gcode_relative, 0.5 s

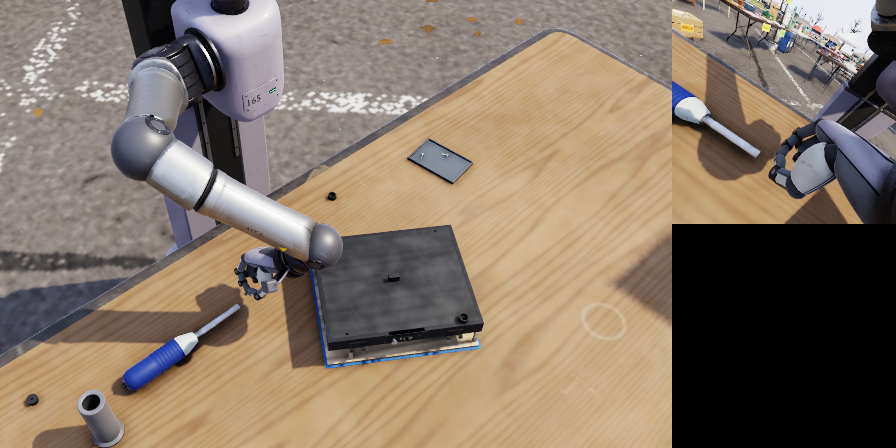R 394 -249 796, -1 -37 -93, -100 1 0, 0, tips 15 34 90, 17 44 92, 6 37 56, -8 35 50. Base. Camera 991 -598 1788, -47 44 -77, 67 75 1

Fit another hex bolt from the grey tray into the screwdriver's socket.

G91 G1 X-0.1 Y-2.2 Z-8.6 A-0.3 B-0.3 C0.0 S0.0
